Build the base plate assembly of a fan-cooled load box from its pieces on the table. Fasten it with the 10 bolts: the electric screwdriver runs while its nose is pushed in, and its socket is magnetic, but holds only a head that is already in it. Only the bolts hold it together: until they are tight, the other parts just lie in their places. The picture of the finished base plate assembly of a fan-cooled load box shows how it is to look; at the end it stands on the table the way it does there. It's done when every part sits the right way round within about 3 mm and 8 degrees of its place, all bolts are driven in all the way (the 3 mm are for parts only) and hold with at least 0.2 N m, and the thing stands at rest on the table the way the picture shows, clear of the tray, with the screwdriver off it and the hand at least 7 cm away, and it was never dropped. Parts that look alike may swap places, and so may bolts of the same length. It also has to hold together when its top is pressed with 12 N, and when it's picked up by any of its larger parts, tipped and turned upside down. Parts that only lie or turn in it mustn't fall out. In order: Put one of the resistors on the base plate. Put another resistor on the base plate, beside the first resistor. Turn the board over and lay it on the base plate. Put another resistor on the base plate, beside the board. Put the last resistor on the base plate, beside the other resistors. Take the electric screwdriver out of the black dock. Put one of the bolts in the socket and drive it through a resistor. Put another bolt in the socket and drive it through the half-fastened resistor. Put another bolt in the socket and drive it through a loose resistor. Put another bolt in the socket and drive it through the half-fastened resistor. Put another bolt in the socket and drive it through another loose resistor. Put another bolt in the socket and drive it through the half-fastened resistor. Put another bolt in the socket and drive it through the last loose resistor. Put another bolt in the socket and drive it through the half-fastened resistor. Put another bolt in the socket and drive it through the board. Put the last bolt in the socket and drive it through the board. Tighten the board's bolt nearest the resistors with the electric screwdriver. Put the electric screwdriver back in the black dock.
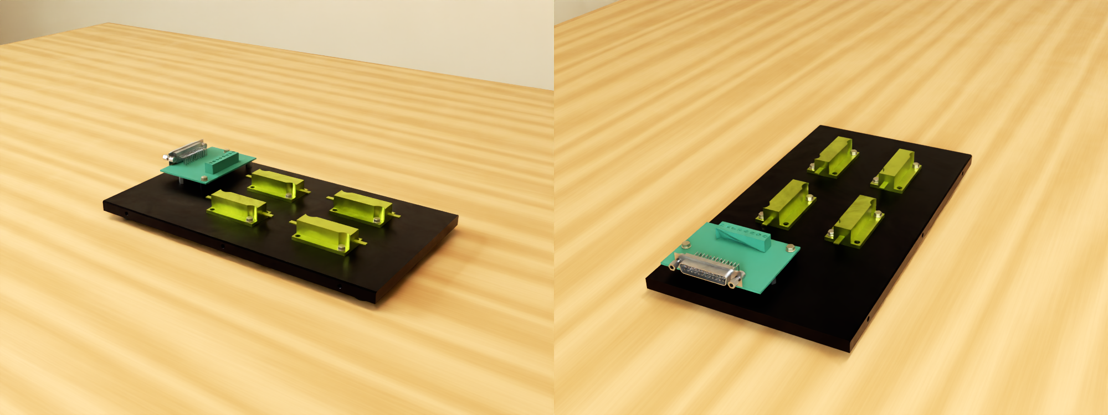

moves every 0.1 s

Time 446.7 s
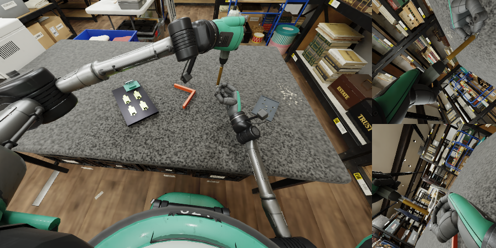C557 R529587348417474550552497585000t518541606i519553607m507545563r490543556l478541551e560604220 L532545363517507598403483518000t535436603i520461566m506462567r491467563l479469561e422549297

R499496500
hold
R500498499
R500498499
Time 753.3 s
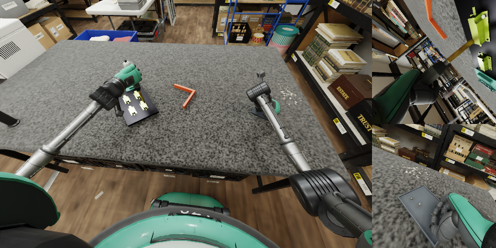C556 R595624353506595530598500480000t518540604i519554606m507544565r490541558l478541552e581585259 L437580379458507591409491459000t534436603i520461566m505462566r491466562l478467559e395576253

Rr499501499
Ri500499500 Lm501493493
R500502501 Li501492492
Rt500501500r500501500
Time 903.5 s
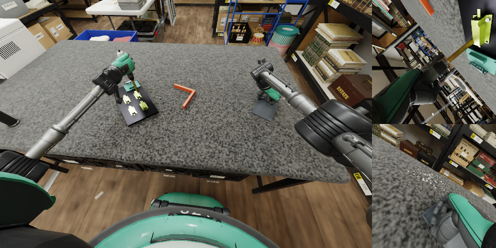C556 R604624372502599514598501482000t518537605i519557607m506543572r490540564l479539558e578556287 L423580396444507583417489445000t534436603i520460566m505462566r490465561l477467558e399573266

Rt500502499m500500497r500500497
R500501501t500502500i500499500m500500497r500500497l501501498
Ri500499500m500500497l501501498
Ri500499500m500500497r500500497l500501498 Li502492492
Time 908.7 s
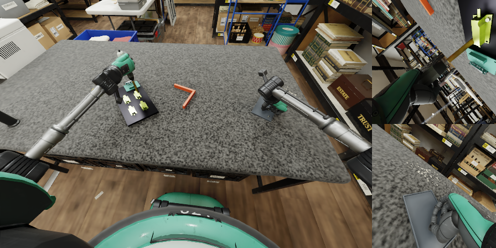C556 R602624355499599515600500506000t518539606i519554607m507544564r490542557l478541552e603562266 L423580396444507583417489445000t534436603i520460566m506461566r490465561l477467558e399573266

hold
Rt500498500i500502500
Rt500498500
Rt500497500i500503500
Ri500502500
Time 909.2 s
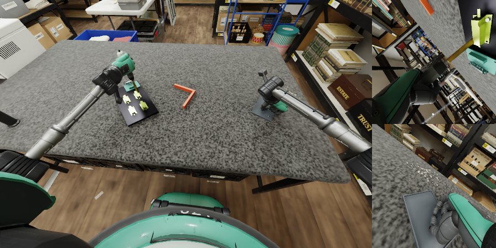C556 R602624355499599515600500506000t518537605i519557607m507544564r490542557l478541552e603562266 L423580396444507583417489445000t534436603i520460566m506461566r490465561l477467558e399573266

hold
hold
hold
hold
Rt500500501
Ll501493490
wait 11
Rt501500500
hold
hold
hold
hold
Rt499500500
hold
hold
hold
hold
hold
hold
hold
hold
hold
hold
Ll500493490
hold
hold
hold
hold
hold
R500500501
R500498501
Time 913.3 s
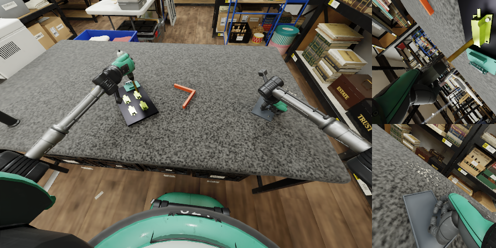C556 R602624355499599515600500506001t518536606i519558607m507544564r490542557l478541552e603562266 L423580396444507583417489445000t534436603i520460566m506461566r490465561l477467558e399573266

R500494502
R500490502500499500500i499501500m500499504r500499502l500499502
R500487501500498500500t500497501i499503501m500500506r500499504l500499504 Lm499493493
R501486500499494500500t500496501i499504501m500499507l500499503e510491496
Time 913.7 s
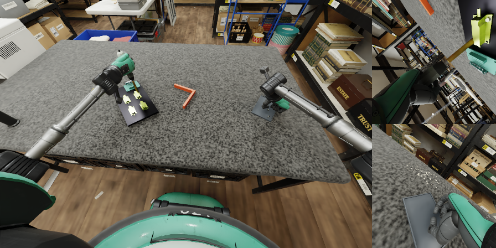C556 R603620355499599515600500508002t518535606i519560608m507544569r490541560l478540555e604561266 L423580396444507583417489445000t534436603i520460566m505462566r490465561l477467558e399573266

R502486499498488499500i499502500m500500506
R503489498497481498500t500493501i499506500r500500502l500500502
R503492496496475498500t500498500i500502500r500500502
R504495495495470498500t499494500i499507500m500500501 Lm500493493
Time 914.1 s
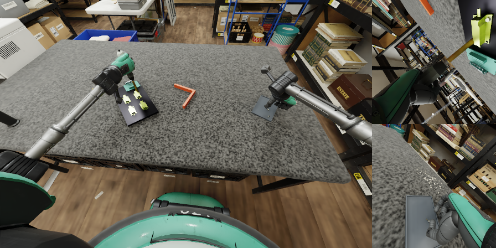C556 R604615354498600510593498536010t518529607i518565608m507544573r490541563l478540557e610557261 L423579396444507583417489445000t534436603i520460566m505462566r490465561l477467558e399573266

R505496495495467497500t500498499i500502500r500500502l500500502
R505496495495466497500t499493500i499507500r500500502
R505496494494466498500t500498500i500501500r500500502
R505497494494466499500t499493501i499506500r500499502l501499501e516483482
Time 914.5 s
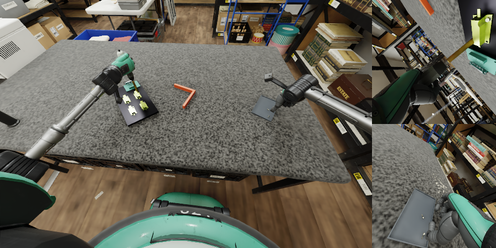C556 R606614351499600501567500575017t517524607i517570608m507543574r490541565l478540559e617553253 L423579396444507583417489445000t534436603i520460566m505462566r490465561l477467558e399573266

R505498495494466500500t500498500i500502500 Lm501493493
R505499496494466501500t498493500i499507500
R506500496494466501500t498490506i498510506
R506500496494466502500t498490507i498509507 Ll501493489
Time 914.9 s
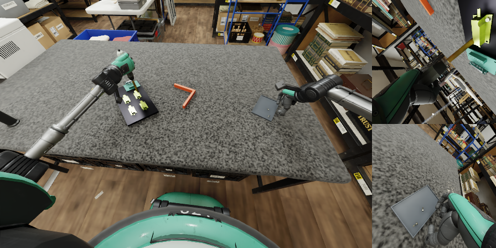C556 R608613348500600492525508597031t515515610i515579611m507543574r490540566l479539559e622547248 L423579396444507583417489445000t534436603i520460566m506462566r490465561l477467558e399573266

R506499495493466502500t499493506i499508507
R504499496494469501500t499496503
R504500497495473501500t499498502
R502500498496480501500t500499501
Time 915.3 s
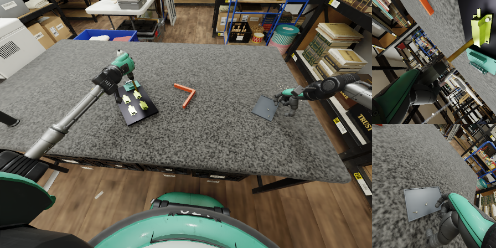C556 R610613346503599485484516598039t514510615i515585616m507543574r490540566l479539559e622546248 L423579396444507583417489445000t534436603i520460566m506462566r490465561l478467558e399573266

R501499499497487501500
R500499500499493500500
Lm499493493l501493490
hold
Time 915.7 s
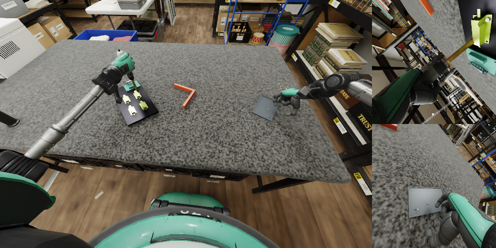C556 R610613346504599484476517596039t515510615i515585616m507543574r490540566l479539559e622546249 L423579396444507583417489445000t534436603i520460566m505462566r490465561l478467558e399573266

hold
hold
hold
hold
Ll500493490
hold
hold
Lm500493493
hold
hold
hold
Lm501492493
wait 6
Lm500492493
hold
hold
Lm499492493
hold
hold
Ll501493490
hold
hold
hold
hold
hold
R499503500499498500500
R498506499499493500500
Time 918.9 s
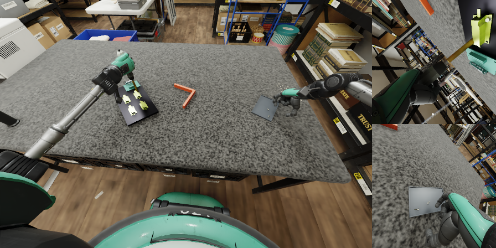C556 R610613346504598483474517595039t515510615i515585616m507543574r490540566l479539559e622546249 L423579396444507583417489445000t534436603i520460566m505461566r490465561l478467558e399573266

R497510499499489500500 Lm500493493
R497513500500488500500
R497514501500490500500
R498510500 Lm501492493
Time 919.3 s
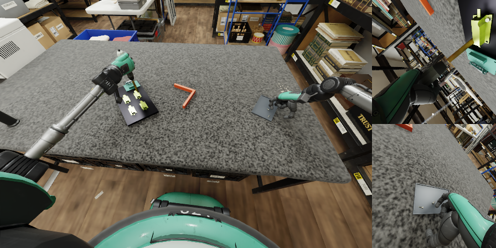C556 R609618345507598484460518590039t515510615i515585616m507543574r490540566l479539559e620548251 L423579396444507583417489445000t534436603i520460566m505461566r490465561l478467558e399573266

R498505501
R497502501
R495501500 Ll500493490
R493501498
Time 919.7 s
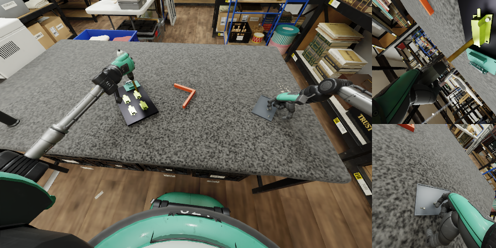C556 R608619345507598484460517590039t515510615i515585616m507543574r490540566l479539559e620549251 L423579396444507583417489445000t534436603i520460566m506461566r490465561l478467558e399573266

R492501498
R491500499
R491500501e500497502 Lm499493493
R491500503
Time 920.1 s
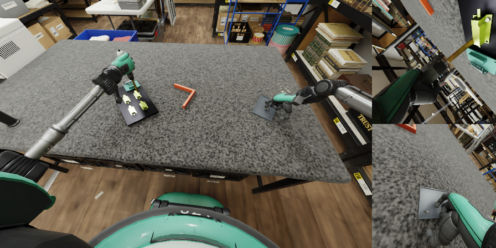C556 R604619345507598484460518590039t515510615i515584616m507543574r490540566l479539559e620549251 L423579396444507583417489445000t534436603i520460566m505461566r490465561l477467558e399573266

R493499504i500499500
R496498502
R499495502t500503496i500497497
R500493503502500501500t501508499i501493499m500500499r500500499l500500499
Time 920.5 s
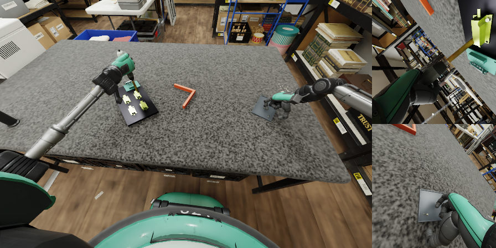C556 R603618346507598484460517590036t515511613i515582615m507543574r490540566l479539559e620548251 L423579396444507583417489445000t534436603i520460566m505462566r490465561l477467558e399573266

R499493506503500502500t501515498i501486498m500500497r500500497l500500498
R500494508505501502500t502522495i503478493l501500497
R501495511506501503500m500500497r500500497
R502498512507501504500t502517492i503484491m500500497r500500497l501501497
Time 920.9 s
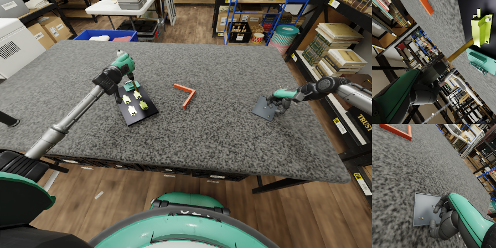C556 R603615349503600491460509591004t517533609i518560608m507543570r490540563l479539556e620548251 L423579396444507583417489445000t534436603i520460566m505462566r490465561l477467558e399573266

R503500514505502507500t502511490i502492491m500500497r500500497
R505503517502503511500t502513490i502489491m500500497r500500497l500500498 Lm501493493l501493490
R506503519499503514500t502508494i502494496m500500497r500500497l500500498
R507504519496503516500t502510496i502491498m500500497l500500498
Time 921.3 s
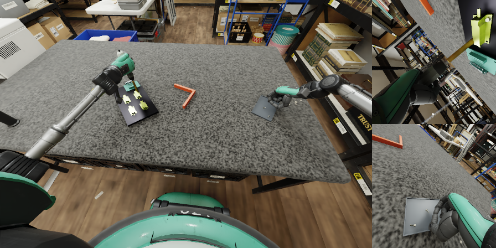C556 R605616356487599493463501593000t518542602i520554602m507543566r490540559l479539554e617551255 L423579396444507583417489445000t534436603i520460566m506462566r490465561l478467558e399573266

R505503518495502516500t502510495i502490497m500500497r500501497l500501498
R502503514496501513500t501510495i501491497m500500497
R500502508497501508500t499493503i499505504m500500506r500500505l500499505
Rl500499505
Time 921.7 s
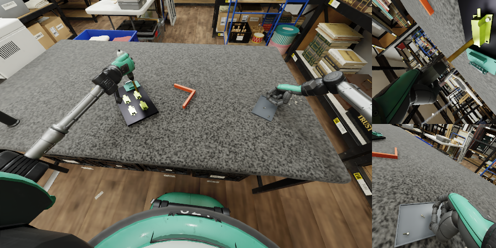C557 R604622357471595488464500593000t518541604i521554606m507543567r490540560l479539554e609559262 L422584392444507582418489444000t534436603i520460566m506462566r490465561l478467558e399578262

Lm500493493
Rm499501505r500500502l500500502
R500501501500500500500r500500502l500500502
Rr500500502 Lm499493493
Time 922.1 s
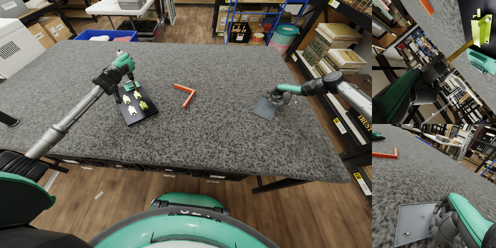C556 R605617360470595488465500594001t517535606i518559608m506544573r490540564l479539558e609554266 L423579396444507583417489445000t534436603i520460566m506462566r490465561l478467558e399573266

Rr500500502l500500502
Rm500500501
Rr500500501
Ll500493490
hold
hold
hold
hold
hold
Lm500492493
hold
hold
Lm501492493
hold
hold
hold
Ll501493490
hold
hold
hold
Lm499493493
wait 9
Ll500493490
Lm500492493
hold
hold
R498501499500502500500
R495503497500505500500 L500506500
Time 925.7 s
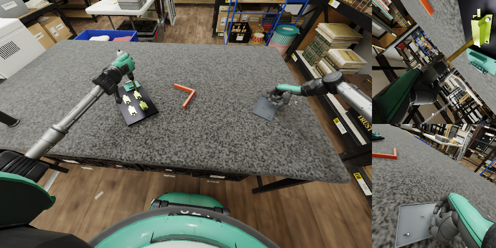C556 R605617360470595489466500594001t517535606i518559608m506544574r490540566l479539560e609554265 L423579396444507583417489445000t534436603i520460566m505461566r490465561l477467558e399573266

R491506495500509500500 Lm501493493
R488509493500512500500
R488510493500512500500
R491510496500509500500
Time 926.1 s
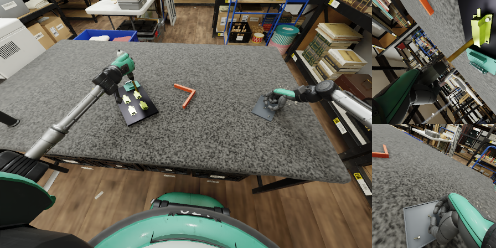C556 R600621357469595494481500598001t517535606i518559608m506544574r490540566l479539560e614555257 L423579396444507583417489445000t534436603i520460566m506461566r490465561l477467558e399573266

R494509499500505500500
R498508500500502500500
R499506500 L500507500
R500503501 Lm500493493l501493490
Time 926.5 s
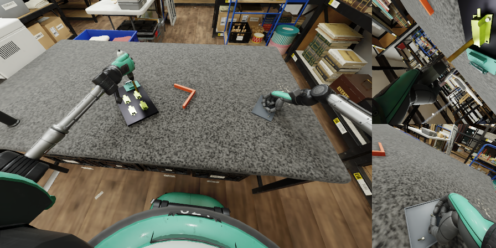C556 R599623357469595495484500599001t517535606i518559608m506544574r490540566l479539560e614556256 L423579396444507583417489445000t534436603i520460566m506462566r490465561l477467558e399573266

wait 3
Lm499492493
hold
hold
R499501500
R499502500
hold
hold
Rt500502500i500498500
Rt500501499i500498499
Rt500503498i500496498m500500497r500500497l501500497
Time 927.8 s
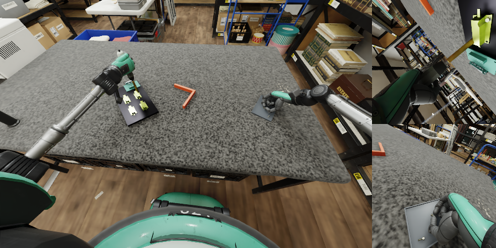C556 R599624357469595495484500599000t518536606i519558608m506544574r490540566l479539560e614557256 L423579396444507583417489445000t534436603i520460566m505461566r490465561l478467558e399573266

Lm500493493l500493490
R500502501m500500497r500500497
Rt500501500i500499500m500500497r500500497l500500497 Lm501492493
Rm500500497r500500497
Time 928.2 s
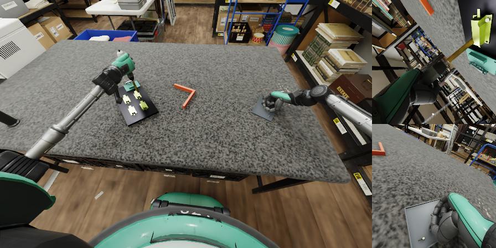C556 R599624357469595495484500599000t518539604i519555606m506544570r490540562l479539556e614557256 L423579396444507583417489445000t534436603i520460566m505461566r490465561l477467558e399573266

Rt500501500i500499500m500500497
Rm500500497r500501497l500501498
Rt500502500i500499500m500500497
hold
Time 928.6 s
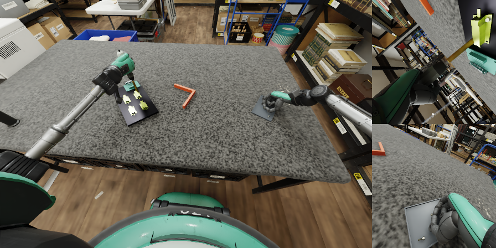C556 R599624357469595495484500599000t518539604i519554606m506544567r491541559l479540554e614557256 L423579396444507583417489445000t534436603i520460566m506461566r490465561l477467558e399573266

Rm500501498r499501499l500501499
Ri500499500 Lm500493493
Rr499501499l500501499
Ri500498500r500501499 Lm499493493
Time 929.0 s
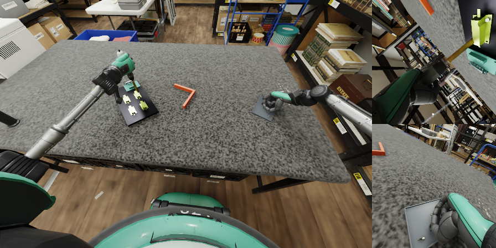C556 R600624357469595495484500599000t518540604i519554606m506545565r490542558l478541552e614557256 L423579396444507583417489445000t534436603i520460566m506461566r490465561l477467558e399573266

Re489523495
Rt500502500
Ll501493490
R501502500
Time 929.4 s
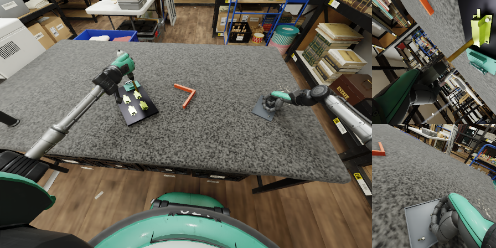C556 R600624357469595495484500599000t518540605i519553607m506545565r490542557l478541552e611562255 L423579396444507583417489445000t534436603i520460566m505461566r490465561l478467558e399573266

Ri500498499
hold
hold
hold
Lm500493493
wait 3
R500501501
Lm501493493
R499500501
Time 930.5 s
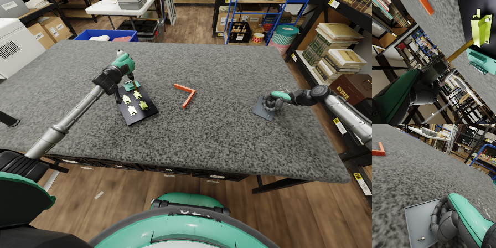C556 R600624357469595495484500599000t518540605i519553607m506545565r490542557l478541552e611562255 L423579396444507583417489445000t534436603i520460566m506461566r490465561l478467558e399573266

R499499501 Lr500493493
R499498500t500502499
R499496500
R499493500 Ll500493490
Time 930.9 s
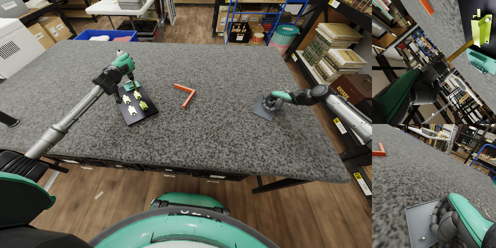C556 R599623357469595495484500599000t518540605i519554607m506545565r490542557l478541552e612562254 L423579396444507583417489445000t534436603i520460566m506461566r491465561l478467558e399573266

R500490501 Lm500493493
R500490501
R499493501
Li500492491m499493493
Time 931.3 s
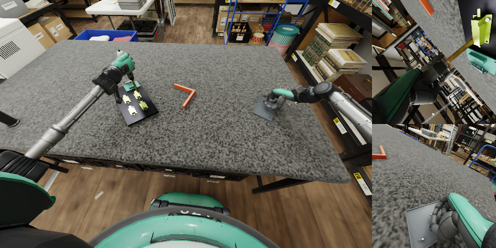C556 R599619357469595495484500599000t518540605i519554607m506545565r490542557l478541552e613561254 L423579396444507583417489445000t534436603i520460566m506461566r491465561l477467558e399573266

R500500501
hold
Lr499493493
Li501492492
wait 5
Lm501493493l501493490
R499499501t501503499i501497498m500500499 L500506500i502492492
R498496501500500501500r500501499l500500499 L500505499
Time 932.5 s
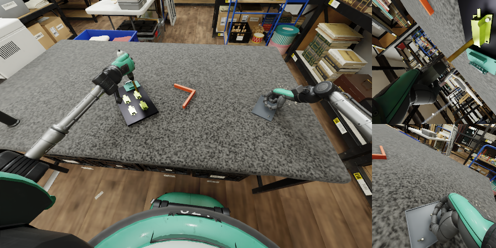C556 R599619357469595495484500599000t518540605i519554607m506545564r490542557l478541552e613561254 L423579396444507583417489445000t534436603i520460566m506462566r490465561l478467558e399573266

R495490500500501504500i501496498 L501503498
R490483499500502509500t500503499m500500499 L502500498
R483477498501503515500 L502495498
R477471497501504520500l500501500 L502489498
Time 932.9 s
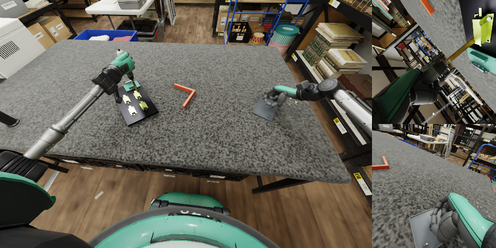C557 R594617353459591496486498599000t518540605i519553607m506545563r490543556l478541551e614565248 L423583392443506582418489444000t534436603i521460566m506462566r491465561l478467558e398578262

R471471496501505525500r500500499 L505481498
R465475494502505528500 L510470497500502500500i500492492m499493493
R461484493502506530500 L518466495500504499500
R459490495502506532500 L525465492500505499500
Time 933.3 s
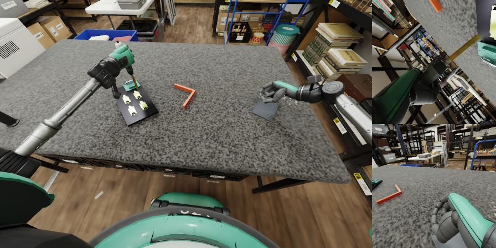C557 R580607351429570502495492600000t518540605i519553607m506545563r490543556l478542551e614569243 L427573391445505584416489446000t534436603i520460566m505462566r491465561l478467558e396574263

R458492496502506533500e486526487 L533465490499506500500l500493490
R458492495502507533500 L539466489499508500500
R459488493502507533500 L544469488499509499500
R459485492502507534500 L545472487500510499500
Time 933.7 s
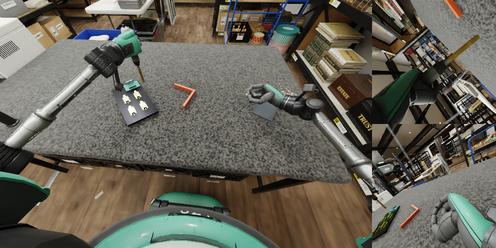C557 R562601350406533511508490599000t518540606i519553607m506545563r490543556l478542551e607580237 L442560387454505589411489455000t534436603i520460566m505462566r491465561l478467558e395569267

R458482493502506533500 L546474486500510500500
R456482494501506532500 L545475485500510500500
R456484496501504528500 L546475485499511499500
R457487498501501523500e463522497 L547477486499511499500
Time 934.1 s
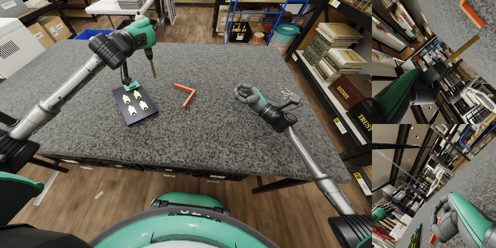C557 R545592348402490519519495598000t518540606i519553607m506545563r490543556l478542551e593593232 L461550381467505594406489468000t534436603i520460566m505462566r491465561l478467558e397567272

R461491499501498516500 L548478486500511499500
R466495501500496510500 L549480485500511500500
R474497501500496505500 L549483484499511500500
R482498501500497502500 L550486485499511500500r499493493
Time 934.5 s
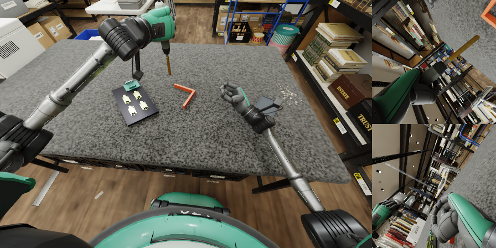C557 R532589348405474515516497599000t518540606i519553607m506545563r490543556l478542551e583597234 L481542376481505598402489482000t534436603i520460566m505462566r491465561l478467558e404566279

R490499500500498500500 L551489486499511499500
L551491486500511499500
L552492485500511500500
L553494485500511500500i501492493
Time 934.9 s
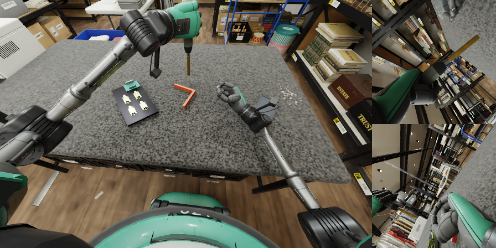C557 R529589348404474513514497599000t518540606i519553607m506545563r490543556l478542551e583597235 L502539370496505600401489496000t534436603i520460566m505462566r490465561l478467558e413566286

L553495485499512500500
L551498484499512499500
L545501485499510499500
L537506488500508500500
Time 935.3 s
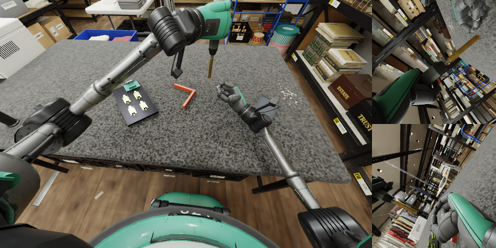C557 R529589348404474513514497599000t518540606i519553607m506545563r490543556l478542551e583597235 L523538364511505599401490511000t534436603i520460566m505462566r490465561l478467558e424565291

L527510492500506500500m500492494
L518513495499505500500
L510513497
L504511498
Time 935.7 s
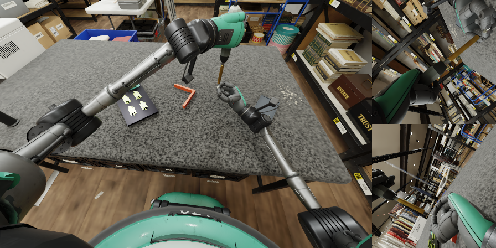C557 R529589348404474513514497599000t518540606i519553607m506545563r490543556l478542551e583597235 L532543362517505598402490518000t534436603i520460566m505461566r490465561l478467558e428567292

L501507499m500493493
Li501492492
hold
Rt501504498 L500499499
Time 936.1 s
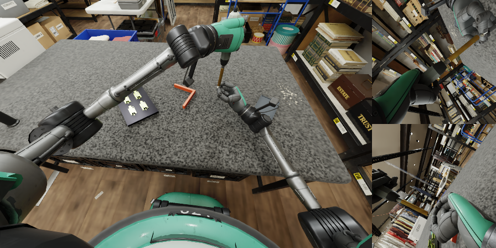C557 R529589348404474513514497599000t518540606i519553607m506545563r490543556l478542551e583597235 L532545362517505598402490518000t534436603i520460566m505461566r490465561l478467558e428568291

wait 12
Lm500493493
hold
R500500500500499500500
R500501499500493500500 Lm500492492
R500501497500486500500
